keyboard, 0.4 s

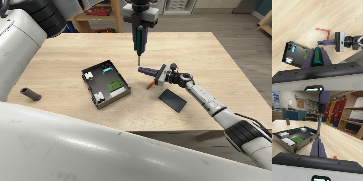R 28 461 450, -86 19 47, 48 0 88, 2. L 18 315 453, 1 100 0, 89 -1 -45, 29. Base. Camera 569, 0 84 54, 100 0 0

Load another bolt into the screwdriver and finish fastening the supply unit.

R> x2 L> a1 f17 w3 e3 x29
